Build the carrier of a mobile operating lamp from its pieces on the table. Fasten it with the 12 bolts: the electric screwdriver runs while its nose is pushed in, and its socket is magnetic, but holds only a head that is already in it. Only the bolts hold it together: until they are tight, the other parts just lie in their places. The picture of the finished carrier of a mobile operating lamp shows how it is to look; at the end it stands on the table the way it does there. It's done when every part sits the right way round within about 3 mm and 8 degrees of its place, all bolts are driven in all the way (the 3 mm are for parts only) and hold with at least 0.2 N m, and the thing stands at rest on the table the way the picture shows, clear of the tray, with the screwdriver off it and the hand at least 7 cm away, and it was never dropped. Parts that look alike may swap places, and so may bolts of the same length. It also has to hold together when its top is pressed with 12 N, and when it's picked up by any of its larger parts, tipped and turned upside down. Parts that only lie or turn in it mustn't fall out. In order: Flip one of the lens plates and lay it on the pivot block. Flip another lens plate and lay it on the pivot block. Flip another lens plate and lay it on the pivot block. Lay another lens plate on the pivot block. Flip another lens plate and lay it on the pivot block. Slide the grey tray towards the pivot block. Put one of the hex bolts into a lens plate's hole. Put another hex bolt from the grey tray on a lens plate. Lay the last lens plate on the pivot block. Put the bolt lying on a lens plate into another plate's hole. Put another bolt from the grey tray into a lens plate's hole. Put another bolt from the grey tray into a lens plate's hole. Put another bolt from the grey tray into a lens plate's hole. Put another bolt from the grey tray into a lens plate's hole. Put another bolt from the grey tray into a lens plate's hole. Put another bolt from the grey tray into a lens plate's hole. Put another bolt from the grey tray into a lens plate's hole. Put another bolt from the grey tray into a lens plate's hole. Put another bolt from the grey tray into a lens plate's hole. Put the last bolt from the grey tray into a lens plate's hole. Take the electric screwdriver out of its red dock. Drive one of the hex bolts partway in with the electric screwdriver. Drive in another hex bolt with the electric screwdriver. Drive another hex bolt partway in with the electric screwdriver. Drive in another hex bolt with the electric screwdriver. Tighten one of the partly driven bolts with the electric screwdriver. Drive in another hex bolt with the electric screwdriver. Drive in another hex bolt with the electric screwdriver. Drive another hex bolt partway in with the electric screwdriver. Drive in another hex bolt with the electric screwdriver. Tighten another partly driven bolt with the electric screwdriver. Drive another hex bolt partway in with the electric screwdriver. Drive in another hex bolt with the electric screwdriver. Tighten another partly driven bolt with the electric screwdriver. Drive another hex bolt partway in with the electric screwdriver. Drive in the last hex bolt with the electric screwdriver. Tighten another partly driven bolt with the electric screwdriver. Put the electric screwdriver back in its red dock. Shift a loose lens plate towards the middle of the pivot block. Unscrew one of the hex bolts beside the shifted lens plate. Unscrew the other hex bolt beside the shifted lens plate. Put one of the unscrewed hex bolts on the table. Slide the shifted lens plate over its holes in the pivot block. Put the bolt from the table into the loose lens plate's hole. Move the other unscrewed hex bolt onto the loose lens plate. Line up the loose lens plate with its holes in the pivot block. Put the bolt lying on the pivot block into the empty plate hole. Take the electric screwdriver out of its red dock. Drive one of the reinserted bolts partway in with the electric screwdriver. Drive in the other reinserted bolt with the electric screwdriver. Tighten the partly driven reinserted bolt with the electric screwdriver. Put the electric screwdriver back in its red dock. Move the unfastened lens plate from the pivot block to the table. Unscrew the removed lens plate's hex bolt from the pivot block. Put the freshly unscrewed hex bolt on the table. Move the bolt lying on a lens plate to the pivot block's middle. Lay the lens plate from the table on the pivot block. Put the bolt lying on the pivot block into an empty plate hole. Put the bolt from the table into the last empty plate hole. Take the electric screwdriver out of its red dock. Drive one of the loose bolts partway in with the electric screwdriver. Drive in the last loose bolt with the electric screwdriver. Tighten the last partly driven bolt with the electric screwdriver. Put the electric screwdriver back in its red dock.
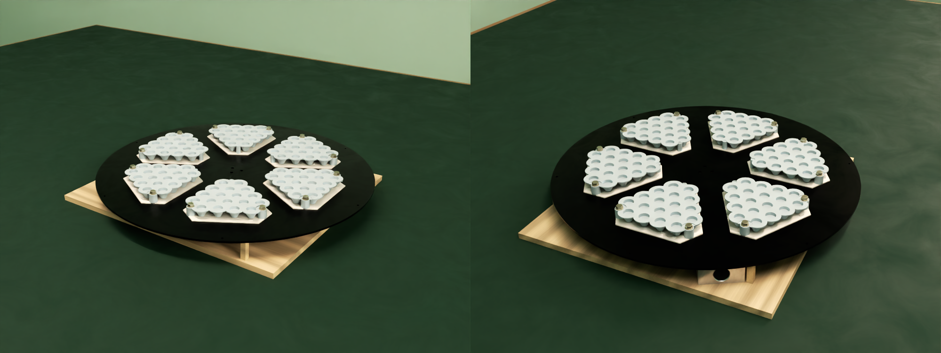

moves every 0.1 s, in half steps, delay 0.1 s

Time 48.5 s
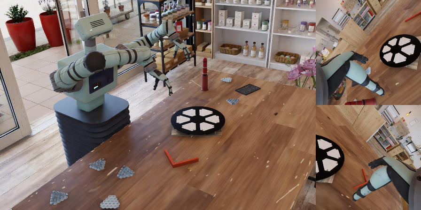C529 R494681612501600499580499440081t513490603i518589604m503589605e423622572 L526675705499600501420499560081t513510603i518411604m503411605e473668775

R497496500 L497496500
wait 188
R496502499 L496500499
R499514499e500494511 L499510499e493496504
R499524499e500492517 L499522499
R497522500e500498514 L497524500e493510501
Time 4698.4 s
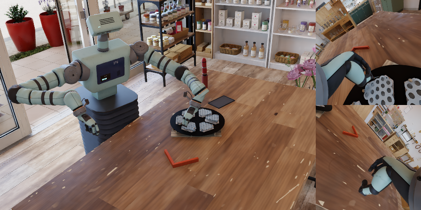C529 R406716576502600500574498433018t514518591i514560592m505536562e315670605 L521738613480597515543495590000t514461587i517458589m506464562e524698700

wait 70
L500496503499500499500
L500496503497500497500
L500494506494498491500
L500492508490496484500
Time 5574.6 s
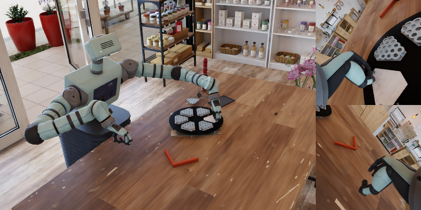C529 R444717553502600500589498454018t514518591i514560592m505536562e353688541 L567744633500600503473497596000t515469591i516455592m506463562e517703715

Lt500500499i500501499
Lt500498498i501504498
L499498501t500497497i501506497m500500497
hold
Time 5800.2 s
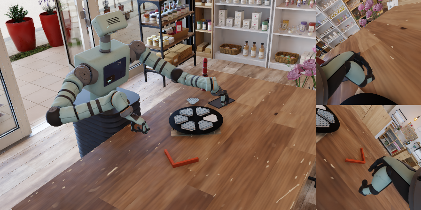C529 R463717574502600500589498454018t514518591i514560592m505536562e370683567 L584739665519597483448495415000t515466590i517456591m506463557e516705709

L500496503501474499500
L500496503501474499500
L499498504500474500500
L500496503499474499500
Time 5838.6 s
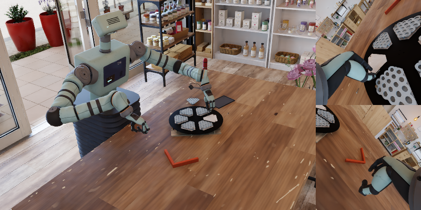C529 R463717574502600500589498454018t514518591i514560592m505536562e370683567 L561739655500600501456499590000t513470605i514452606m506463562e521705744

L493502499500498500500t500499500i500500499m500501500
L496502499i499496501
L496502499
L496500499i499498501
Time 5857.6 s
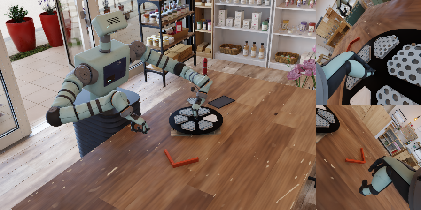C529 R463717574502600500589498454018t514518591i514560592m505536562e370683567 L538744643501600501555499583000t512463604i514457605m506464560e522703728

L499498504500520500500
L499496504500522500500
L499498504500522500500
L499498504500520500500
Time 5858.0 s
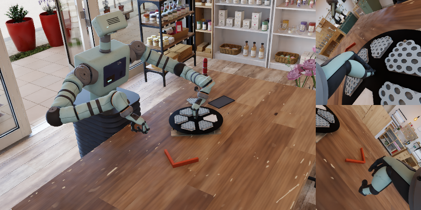C529 R463717574502600500589498454018t514518591i514560592m505536562e370683567 L538744644501600501568499573000t512463604i514457605m506464560e523702725

L499498504500518500500
L497498503500514500500
L497498503501508499500
hold
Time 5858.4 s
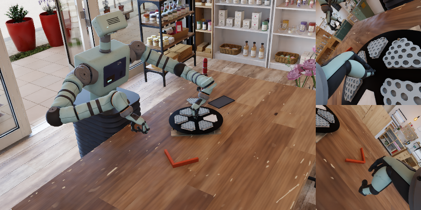C529 R463717574502600500589498454018t514518591i514560592m505536562e370683567 L538744644501600501576499565000t512463604i514457605m506464560e523701722

hold
hold
hold
Le503492497
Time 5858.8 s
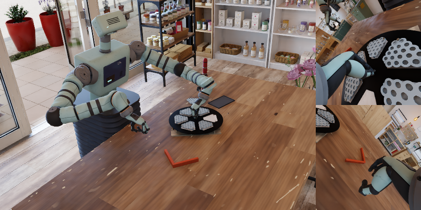C529 R463717574502600500589498454018t514518591i514560592m505536562e370683567 L538744644501600501576498565000t512463604i514457605m506464560e523701722

Lt501495498i501506498
L500496503t501494498i501507498
hold
L497492503
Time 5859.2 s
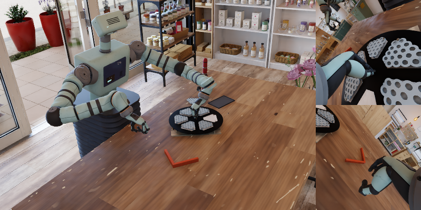C529 R463717574502600500589498454018t514518591i514560592m505536562e370683567 L538743644501600501576498565000t512463604i514458605m506464560e523700723

L497490503i501505498
L499490501t502498499i500501499m500500501
L499488501t502499500i500499500m500500502
L500486500t502506500i499491501m500500503
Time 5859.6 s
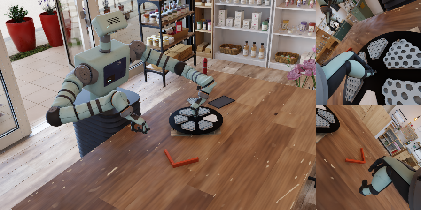C529 R463717574502600500589498454018t514518591i514560592m505536562e370683567 L538742644501600501576498565000t511465604i514460604m506464560e524699723

L503484500t501500500i499495501
L504480496t501505500i499492501
L504478493t500509500i498486501
Lt500512500i498485500
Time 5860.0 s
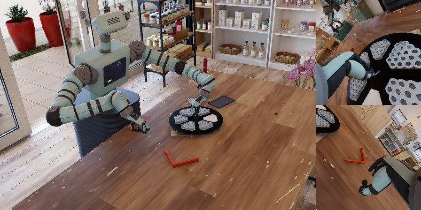C529 R463717574502600500589498454018t514518591i514560592m505536562e370683567 L539738643501600501576498565000t513470605i513454606m506464563e524697721

Li499489499
L500496503
L500496503
hold
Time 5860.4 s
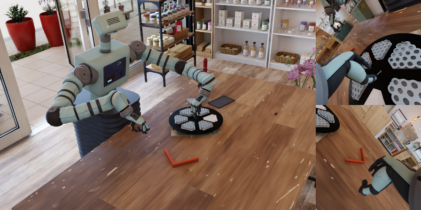C529 R463717574502600500589498454018t514518591i514560592m505536562e370683567 L539738643501600501576498565013t512479605i513443605m506464563e524697721

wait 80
Lt500502500i500497500m499500501
Lt500510501i500488501m499500511
Lt500521501i502478501m498487530
Lt500527499i503474499m498460540
Lt500523498i505480498m498449531
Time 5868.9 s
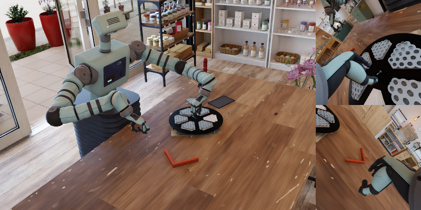C529 R463717574502600500589498454018t514518591i514560592m505536562e370683567 L539738643501600501576498565036t512492606i513427607m504460583e524697721

Li504489498m500463514
Lm501479501
Lm501491499
Li500499500
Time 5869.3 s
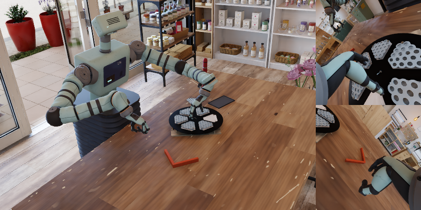C529 R463717574502600500589498454018t514518591i514560592m505536562e370683567 L539738643501600501576498565081t512510603i518411604m504414606e524697721

hold
hold
hold
L499492501
L500482503
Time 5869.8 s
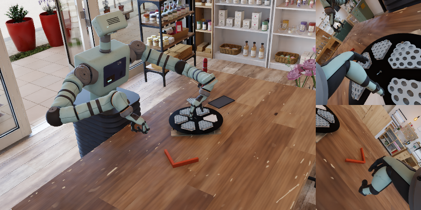C529 R463717574502600500589498454018t514518591i514560592m505536562e370683567 L539737643501600501576498565081t512510603i518412605m504410605e524697721

L500468506
L500454506497498500500
L498454510499490501500
L497466517500482500500
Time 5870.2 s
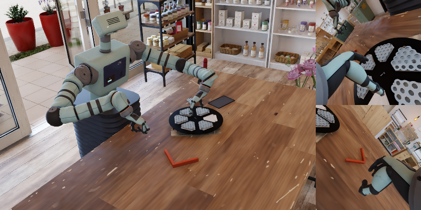C529 R463717574502600500589498454018t514518591i514560592m505536562e370683567 L539729644501600501573499568081t512510603i518412605m504410605e526693724

L498480524500474500500
L501490530499466501500
L501496533499464501500
L500496531500464500500
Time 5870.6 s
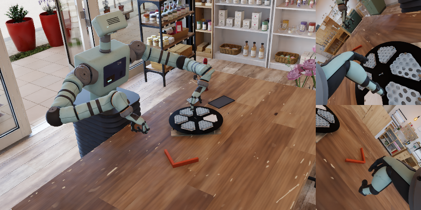C529 R463717574502600500589498454018t514518591i514560592m505536562e370683567 L540727650501600501555499583081t512510603i518412605m504410605e527694736

L500496531500464500500
L500496531499464501500
L498496530499464501500
L498496530500464500500
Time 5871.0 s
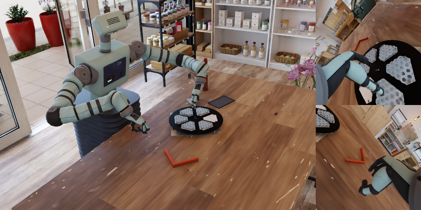C529 R463717574502600500589498454018t514518591i514560592m505536562e370683567 L540727656501600500529499596081t512510603i518412605m504410605e526693748

L500496531500464500500
L501496533500464500500
L501496533499464501500
L500496531499464501500
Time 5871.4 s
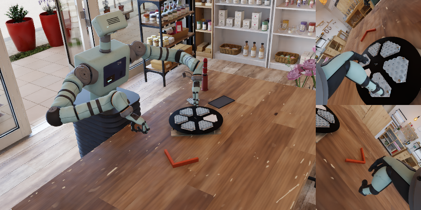C529 R463717574502600500589498454018t514518591i514560592m505536562e370683567 L541726664501600500501500600081t512510603i518412605m504410605e523691759

L500496531500464500500
L500496531500464500500
L500496531500464500500
L500498531500464500500
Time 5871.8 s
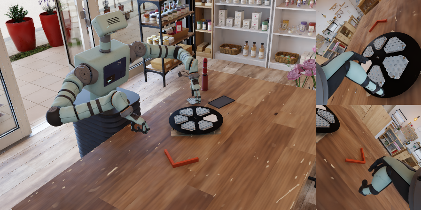C529 R463717574502600500589498454018t514518591i514560592m505536562e370683567 L542726671501600500473500596081t512510603i518412605m504410605e521687767

L500498531500464500500
L501498533500464500500
L501502533500464500500
L501506533501464501500
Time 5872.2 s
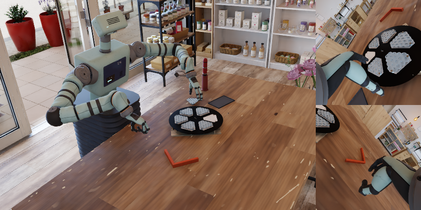C529 R463717574502600500589498454018t514518591i514560592m505536562e370683567 L542726678501600500447500585081t512510603i518412605m504410605e519684773

L500508531500462500500
L497510531500462500500
L497510531500464500500
L500510531501464499500
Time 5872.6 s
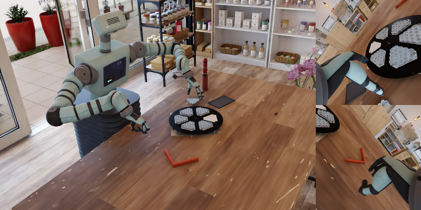C529 R463717574502600500589498454018t514518591i514560592m505536562e370683567 L543729685500600500425501566081t512510603i518412605m504410605e517683776

L500510531501464499500
L498510533500464500500
L498512533500464500500
L498512533500464500500
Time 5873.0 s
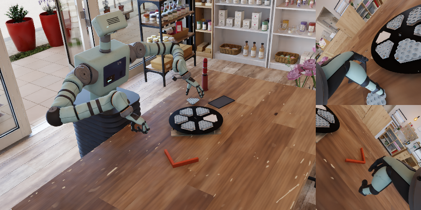C529 R463717574502600500589498454018t514518591i514560592m505536562e370683567 L543732693501600500410501543081t512510603i518412605m504410605e515684778

L500510531500464500500
L501510530503464500500
L501510530503462500500
L500512531500462500500
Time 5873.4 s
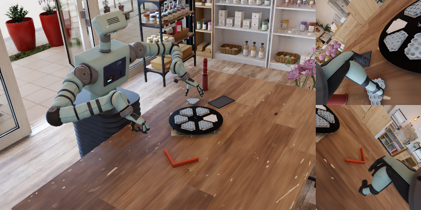C529 R463717574502600500589498454018t514518591i514560592m505536562e370683567 L543735700501600500401501515081t512510603i518412605m504410605e515686778

L500512531500464500500
L501512533501464499500
L502512531501464499500
L501512530500464500500
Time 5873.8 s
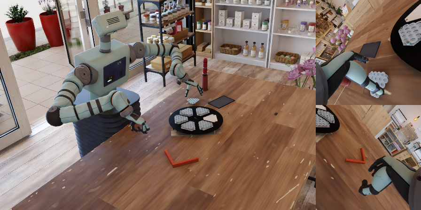C529 R463717574502600500589498454018t514518591i514560592m505536562e370683567 L543738707501600500401501487081t512510603i518412605m504410605e514688778

L501514527500468500500
L500520523501474499500
L498520516501482499500
L497516508500492500500
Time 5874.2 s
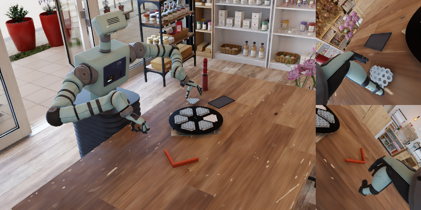C529 R463717574502600500589498454018t514518591i514560592m505536562e370683567 L543743712501600500405501468081t512510603i518412605m504410605e514691778

L499510504
hold
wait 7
L499498501t500498501i500501501m500502500
L497500500
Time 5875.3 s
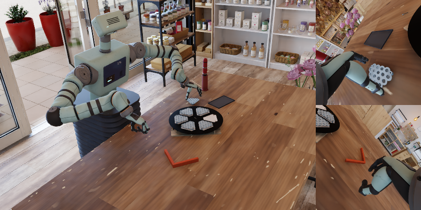C529 R463717574502600500589498454018t514518591i514560592m505536562e370683567 L543744713501600500406501467081t512510603i518412605m504410605e513691778

L497502500
L499502501
L497504500
L499506499
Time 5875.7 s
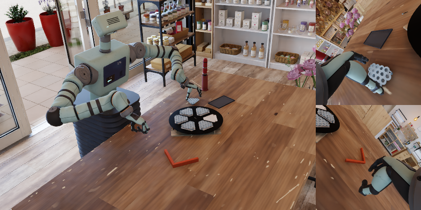C529 R463717574502600500589498454018t514518591i514560592m505536562e370683567 L543746713501600500406501467081t512508604i518413605m504412605e513692777

L499508499
L496508501
L497508503
L499506501
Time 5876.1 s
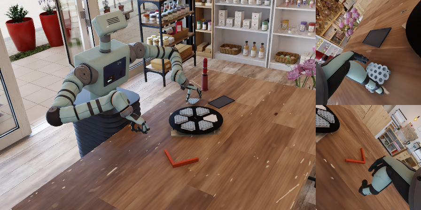C529 R463717574502600500589498454018t514518591i514560592m505536562e370683567 L543748712501600500406501467081t512508604i518413605m504412605e513694777

L497506500
L499508499
L500508500
L500506503
